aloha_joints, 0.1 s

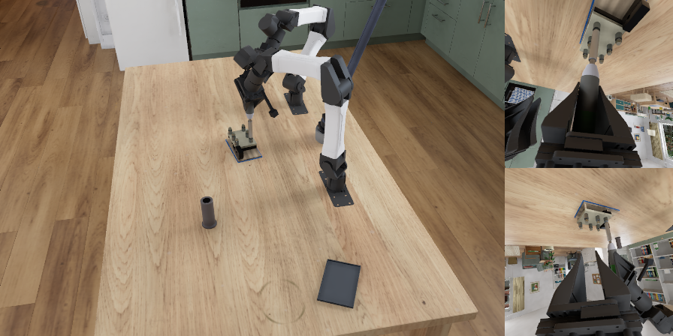R joints 36 -44 124 53 83 -7, 226 -163 201, 53 52 -67, -71 71 -1, 22. L joints 45 0 95 50 75 -20, 306 14 186, 22 -57 -79, 94 34 1, 32. Camera 510 1535 1064, -11 -79 -60, -99 16 -4
[0.785, 0.005, 1.650, 0.873, 1.316, -0.357, 0.42, 0.621, -0.773, 2.160, 0.928, 1.453, -0.118, 0.30]

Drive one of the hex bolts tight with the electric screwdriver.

[0.785, 0.006, 1.650, 0.874, 1.316, -0.357, 0.36, 0.621, -0.773, 2.160, 0.928, 1.453, -0.118, 0.30]
